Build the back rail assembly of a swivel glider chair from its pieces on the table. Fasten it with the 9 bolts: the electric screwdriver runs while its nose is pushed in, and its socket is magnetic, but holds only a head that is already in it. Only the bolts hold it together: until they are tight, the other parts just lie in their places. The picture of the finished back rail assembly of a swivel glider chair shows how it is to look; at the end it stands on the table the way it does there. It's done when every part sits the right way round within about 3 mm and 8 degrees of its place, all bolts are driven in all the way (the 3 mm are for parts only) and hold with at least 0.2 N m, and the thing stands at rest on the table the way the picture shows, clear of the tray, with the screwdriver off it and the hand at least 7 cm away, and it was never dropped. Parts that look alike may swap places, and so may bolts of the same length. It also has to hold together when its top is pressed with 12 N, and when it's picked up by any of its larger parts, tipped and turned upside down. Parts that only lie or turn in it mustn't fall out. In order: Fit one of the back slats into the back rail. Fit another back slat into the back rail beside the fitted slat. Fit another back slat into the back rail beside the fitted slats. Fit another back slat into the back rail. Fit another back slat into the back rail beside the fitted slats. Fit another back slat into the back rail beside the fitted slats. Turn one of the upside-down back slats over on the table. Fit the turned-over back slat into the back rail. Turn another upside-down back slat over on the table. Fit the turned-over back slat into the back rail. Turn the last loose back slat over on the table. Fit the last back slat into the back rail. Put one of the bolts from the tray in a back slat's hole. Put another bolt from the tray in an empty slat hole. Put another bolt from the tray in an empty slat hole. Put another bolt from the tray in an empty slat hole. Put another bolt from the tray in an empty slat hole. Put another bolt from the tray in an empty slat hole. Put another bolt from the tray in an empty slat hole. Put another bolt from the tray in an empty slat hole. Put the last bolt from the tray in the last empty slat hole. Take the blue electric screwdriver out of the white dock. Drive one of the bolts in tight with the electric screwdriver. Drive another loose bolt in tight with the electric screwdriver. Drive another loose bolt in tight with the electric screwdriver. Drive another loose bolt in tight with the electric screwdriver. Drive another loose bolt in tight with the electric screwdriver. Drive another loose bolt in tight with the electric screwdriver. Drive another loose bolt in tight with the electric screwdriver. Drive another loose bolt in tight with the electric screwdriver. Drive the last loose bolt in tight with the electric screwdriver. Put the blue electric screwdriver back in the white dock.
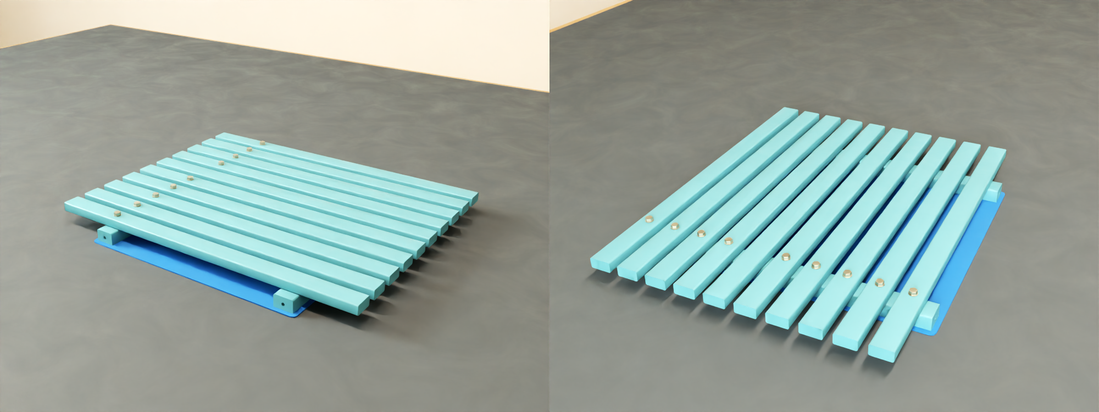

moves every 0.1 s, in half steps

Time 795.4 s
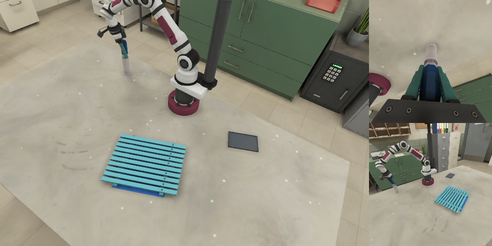C548 R436690544523597507473500596039

hold
hold
hold
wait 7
R500494500
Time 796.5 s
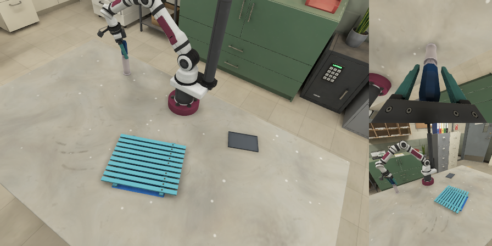C548 R436690544523597507473500596058

R500484500
R499468498
R499452496
R499438498
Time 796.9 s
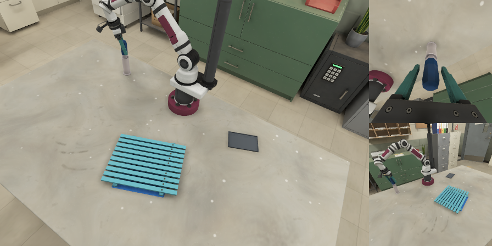C548 R436682544523597507473499596058

R500426500
R500428500
R498436501
R498452501
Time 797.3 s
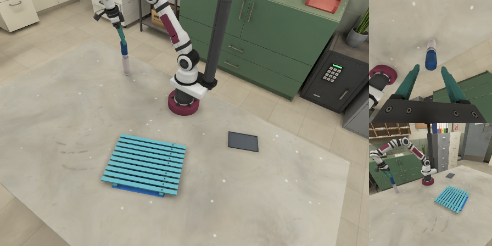C548 R436667544522597507473499596058

R500468500
R500484500
hold
hold
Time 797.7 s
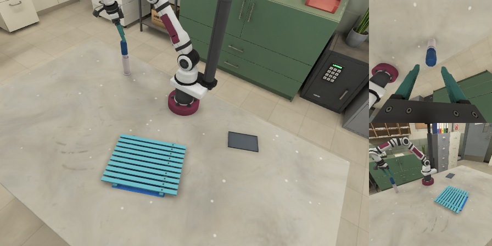C548 R436664544523597507473500596058

hold
hold
hold
hold
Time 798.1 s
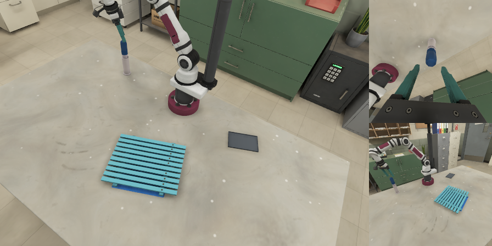C548 R436664544523597507473500596058

hold
hold
hold
hold
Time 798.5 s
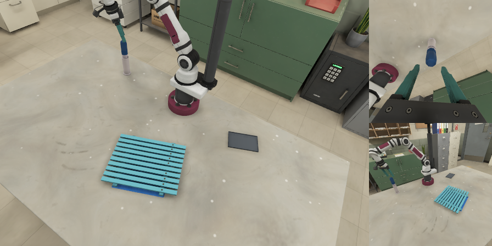C548 R436664544523597507473500596058

done
